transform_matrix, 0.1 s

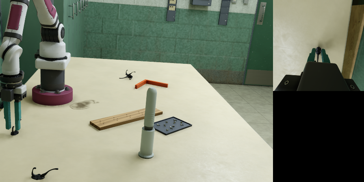R -63 -361 792, 0 0 -100, -99 14 0, 20. Camera 238 -1351 1252, 9 95 -31, 99 -7 8
matrix: -0.144 -0.990 -0.002 -0.063 -0.990 0.144 0.001 -0.361 -0.001 0.002 -1.000 0.792; gripper: 0.020

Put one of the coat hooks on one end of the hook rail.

matrix: -0.144 -0.990 -0.003 -0.063 -0.990 0.144 -0.002 -0.361 0.002 0.003 -1.000 0.785
